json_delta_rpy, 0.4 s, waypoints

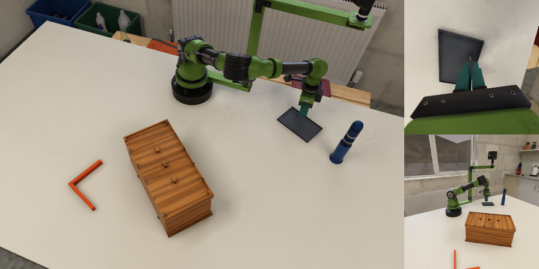R -20 453 42, 0 7 -100, -100 3 0, 10. Camera 871 370 1014, -54 -20 -82, -36 93 1

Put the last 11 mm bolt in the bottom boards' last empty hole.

{"arm": {"position": {"x": -2.7, "y": -30.5, "z": -20.1}, "rotation": {"roll": 0.1, "pitch": 0.0, "yaw": -9.7}}}
